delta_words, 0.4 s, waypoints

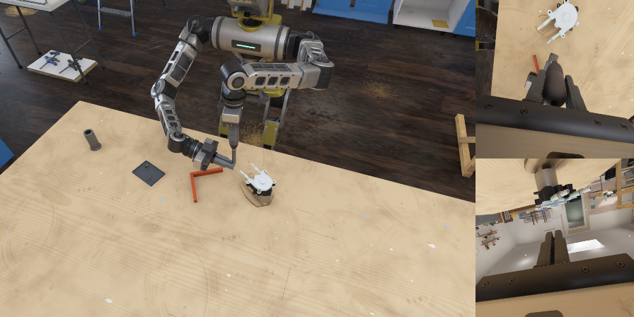R -27 851 692, 92 22 -32, 32 1 95, 4. L -15 693 691, -1 100 -1, -17 -1 -99, 32. Base. Camera 1002, 0 76 65, 100 1 0

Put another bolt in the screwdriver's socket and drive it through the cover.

R left 1 up 6 close 4 L up 1 tipaway 0 close 10
